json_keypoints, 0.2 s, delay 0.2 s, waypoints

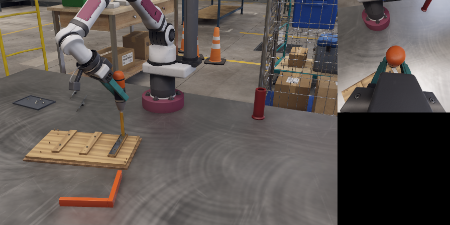R 330 15 925, -57 21 -79, 34 94 1, 34. Camera 1176 582 1318, -82 -39 -41, -42 91 -1
{"arm": {"points": [399.1, -9.9, 1019.7, 321.1, -10.3, 924.5, 339.5, 41.0, 924.8]}}

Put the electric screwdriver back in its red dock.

{"arm": {"points": [396.3, -11.6, 1018.7, 321.2, -7.0, 922.7, 336.2, 34.9, 923.3]}}
